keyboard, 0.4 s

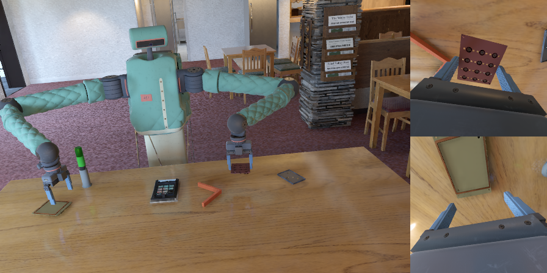R -699 752 1266, 4 100 0, 25 -1 97, 110. L 105 723 1354, 2 100 -5, 99 -3 -11, 86. Base. Camera 828, -3 38 92, 100 8 0

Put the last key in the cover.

R> a35 f26 s7 e1 L> a96 s2 i1 q2 x5
